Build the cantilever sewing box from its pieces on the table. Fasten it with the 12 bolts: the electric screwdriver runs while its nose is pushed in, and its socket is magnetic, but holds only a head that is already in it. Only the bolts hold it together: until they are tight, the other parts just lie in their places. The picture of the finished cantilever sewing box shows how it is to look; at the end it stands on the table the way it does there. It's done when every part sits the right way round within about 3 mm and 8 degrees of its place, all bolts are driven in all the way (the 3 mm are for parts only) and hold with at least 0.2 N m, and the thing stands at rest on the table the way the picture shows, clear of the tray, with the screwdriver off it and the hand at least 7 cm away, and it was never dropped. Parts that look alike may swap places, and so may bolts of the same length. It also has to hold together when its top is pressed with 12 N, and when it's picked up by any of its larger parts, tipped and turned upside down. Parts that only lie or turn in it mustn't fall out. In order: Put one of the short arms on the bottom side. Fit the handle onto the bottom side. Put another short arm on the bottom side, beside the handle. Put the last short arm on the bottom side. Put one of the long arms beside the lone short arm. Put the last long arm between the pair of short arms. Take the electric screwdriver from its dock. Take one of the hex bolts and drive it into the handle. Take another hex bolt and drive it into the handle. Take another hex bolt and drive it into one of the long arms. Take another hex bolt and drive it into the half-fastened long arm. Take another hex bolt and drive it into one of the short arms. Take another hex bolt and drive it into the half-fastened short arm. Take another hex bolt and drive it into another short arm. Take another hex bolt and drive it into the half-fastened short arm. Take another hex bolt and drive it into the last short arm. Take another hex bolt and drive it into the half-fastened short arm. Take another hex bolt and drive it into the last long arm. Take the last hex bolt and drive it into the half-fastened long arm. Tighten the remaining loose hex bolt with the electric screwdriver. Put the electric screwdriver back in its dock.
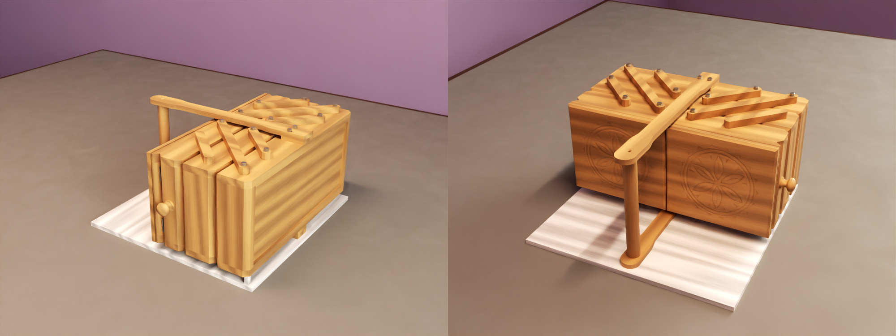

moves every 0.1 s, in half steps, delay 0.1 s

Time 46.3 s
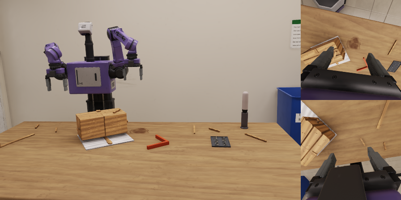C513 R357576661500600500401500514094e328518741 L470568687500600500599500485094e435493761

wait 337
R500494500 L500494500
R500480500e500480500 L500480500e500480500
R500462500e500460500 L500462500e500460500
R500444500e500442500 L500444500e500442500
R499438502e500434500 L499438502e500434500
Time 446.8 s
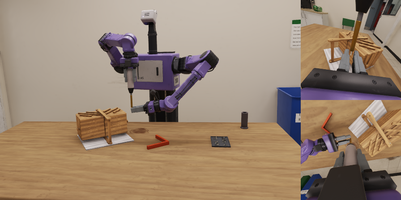C513 R469562632500600500401500515036e430507706 L469603632402515515515500599014e580537644

R460478524 L561502488498500492500
R433478539 L587510479496502482500
R410486556e417480555 L610522474494502469500
R396492564 L623534467493502459500
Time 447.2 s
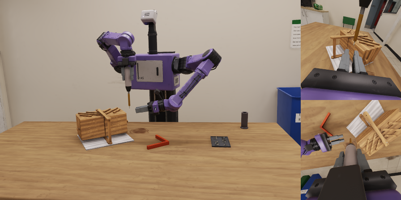C513 R464560634500600500401500515036e425505709 L477603630403519515515500599014e585535647

R391496570 L630542462492502452500
R388496571e408494577 L635546458491502450500
R388496571 L636546456490502447500
R386498570 L639546455490500447500
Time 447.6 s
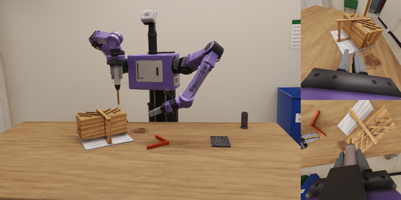C513 R447559644500600499401500515036e410502721 L497609625410542515516501599014e589524652

R386498570e423514583 L640546456490502447500
R390500567 L642546457490502447500e453446511
R399506563 L642546457490502447500
R414514553 L642544457490502447500
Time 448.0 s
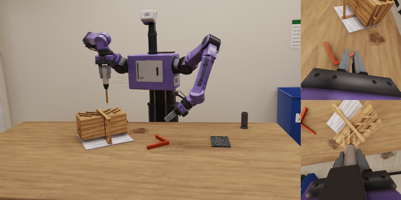C513 R427559657500600500401500515036e395505737 L522618617428568512518501598014e583512656

R440520538 L643544455490502447500
R466520520 L645542456491502445500
R486514508 L648542455491502445500
L649542454489500446495
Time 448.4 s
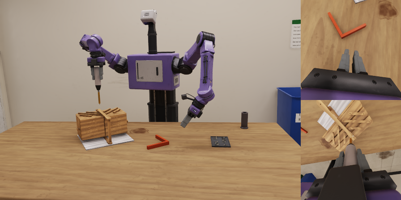C513 R418562662500600500401500515036e390507742 L541624611447585509519501598014e577510655

L649540454489502446500
L647538457489502446500
L644536458490502447500
L636532460491502450500
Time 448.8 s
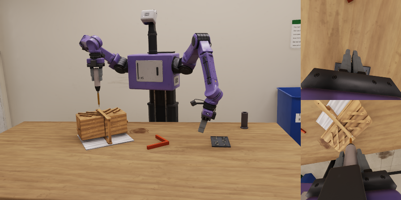C513 R417563662500600500401500515036e390507742 L565631604474596505520501598008e570511652

L612526466492502457500
L583520473493502467500
L551512482
L525504491497500489500
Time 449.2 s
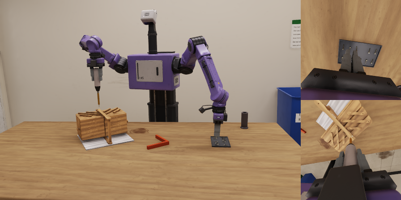C513 R417563662500600500401500515036e390507742 L585636598499600501520500598008e564517648

hold
L503500499
hold
hold
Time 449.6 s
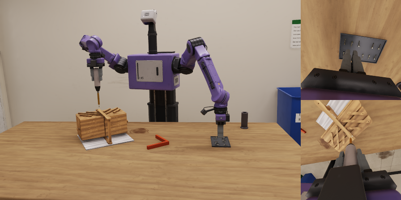C513 R417563662500600500401500515036e390507742 L587636598502600500520500598008e563518648

hold
hold
hold
hold
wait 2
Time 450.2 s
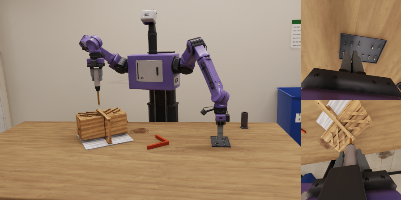C513 R417563662500600500401500515036e390507742 L587636598502600500520500598008e563518648

hold
hold
hold
hold
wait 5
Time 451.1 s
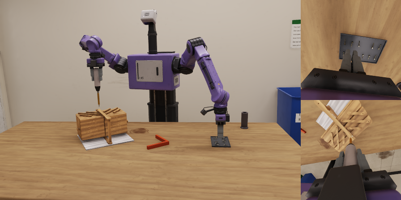C513 R417563662500600500401500515036e390507742 L587636598502600500520500598008e563518648

hold
hold
hold
hold
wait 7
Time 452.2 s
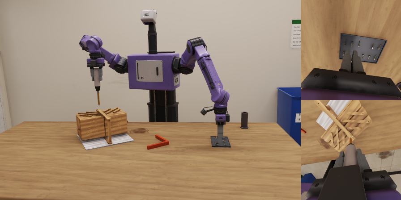C513 R417563662500600500401500515036e390507742 L587636598502600500520500598008e563518648

hold
hold
hold
R500500504 L495518502
R503504506 L487542502
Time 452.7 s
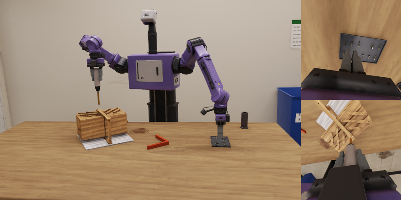C513 R417563663500600500401500515036e390507742 L586637598502600500520500598008e563518647

R503508506 L487550502
R503512504 L492544502
R501514503 L497532501
R499514502 L500524500
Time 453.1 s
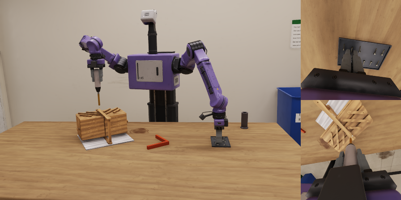C513 R417565663500600500401500515036e389508743 L585643598502600500520500598008e562522646

R500514500
R502514501 L500508500
R502510501
hold
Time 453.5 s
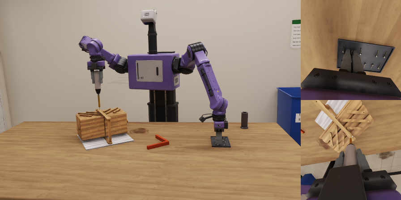C513 R417568663500600500401500515036e389509742 L585646598502600500520500598008e563524645

hold
L502500501500500500492
hold
hold
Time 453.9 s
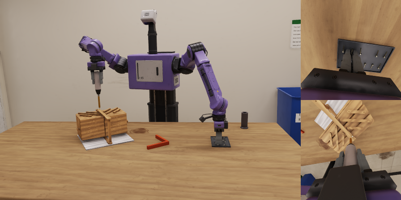C513 R417568663500600500401500515036e389509742 L585646598502600500520500598002e563524645

hold
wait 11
R500498500
R500500500
R500504500e494510499
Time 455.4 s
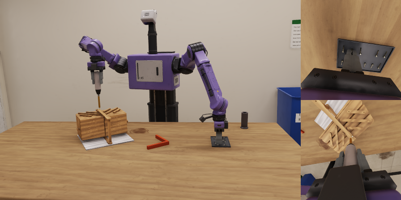C513 R417568663500600500401500515036e389509742 L585646598502600500520500598002e563524645

R500508500
R500510500
R498512499
R498510499
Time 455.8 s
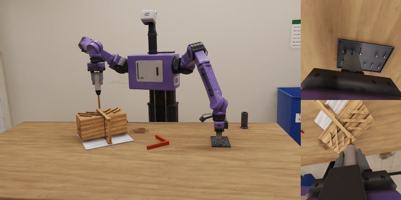C513 R417570663500600500401500515036e388510742 L585646598502600500520500598002e563524645

R500512500
hold
L498502499
hold
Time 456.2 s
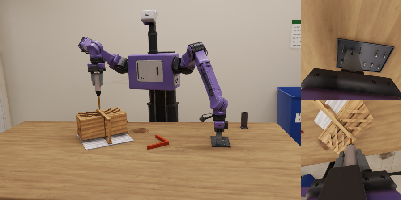C513 R417570663500600500401500515036e388511742 L585646598502600499520500598002e563524645

hold
hold
hold
hold
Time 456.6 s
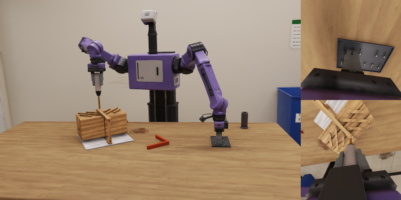C513 R417571663500600500401500515036e388511742 L585646598502600499520500598002e563524645

hold
R498506499
hold
hold
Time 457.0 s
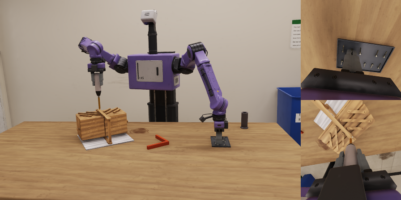C513 R417571663500600500401500515036e388511742 L585646598502600499520500598002e563524645

hold
hold
hold
hold
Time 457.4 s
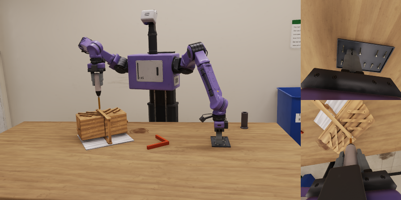C513 R417571663500600500401500515035e388511742 L585646598502600499520500598002e563524645

hold
hold
hold
hold
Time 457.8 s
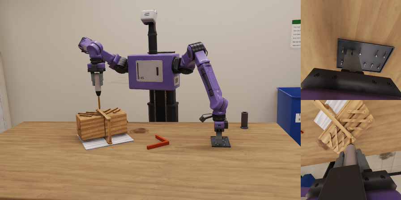C513 R417571663500600500401500515036e388511742 L585646598502600500520500598002e563524645

hold
hold
hold
L498498499
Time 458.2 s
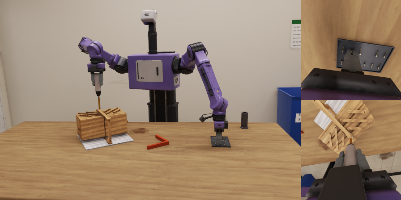C513 R417571663500600500401500515036e388511742 L585646598502600500520500598002e563524645

R498510499 L498490499
R498508499 L495476502501500503500
R497510501 L473460508502500508500
L448450515504500518500
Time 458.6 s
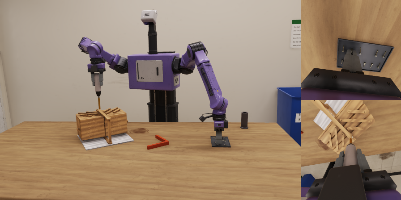C513 R417571663500600500401500515035e388511742 L585644598502600500520500598002e563522646

R497510501 L414450524505500528500
L389456533507500538500
L373460536508498543500
L368462537509498546500
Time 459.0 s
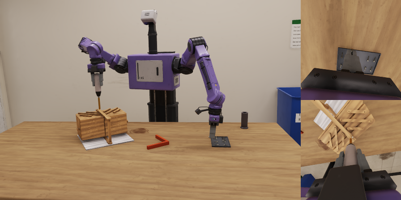C513 R417571663500600500401501515035e388511742 L571636602487599502520501598002e566514650

L365462538511498547500
L363460539510500549500
R498508499 L363460539510500549500
L363460539510500549500
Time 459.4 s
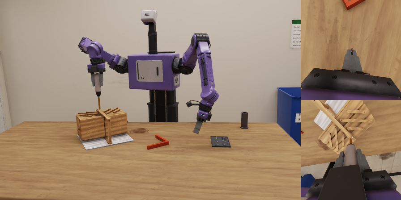C513 R417571663500600500401500515035e388511742 L553631607465594506519501598002e570511652

L363460541510498549500
L363458541508498548500
L363456541508498548500
R499508502 L362456540508498548500
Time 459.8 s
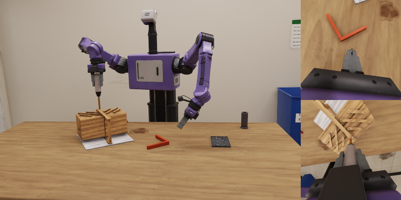C513 R417572663500600500401500515035e388511742 L528624615440579510518501598002e579512654

L363456539510498549500
L365456538510498549500e529546484
R498508499 L368454537510498549500
L368454537508498548500
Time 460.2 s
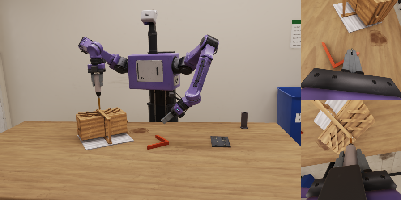C513 R417572663500600500401500515035e388511742 L506617621422561513517501598002e584519652

R498510499 L371454536508498548500
L373454536508498548500
L376452535508498548500
L380454532509496546500
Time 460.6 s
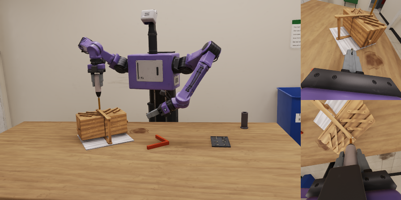C513 R417572663500600500401500515035e388511742 L488611627410541515517501599002e585527649

L401462526508496539500
L425472520507496529500
R499508502 L455484512504498518500
hold
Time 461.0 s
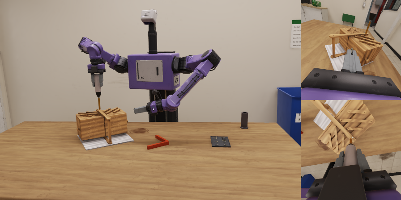C513 R417572663500600500401500515035e388511742 L470604632403518515516500599002e582539645

hold
hold
hold
hold
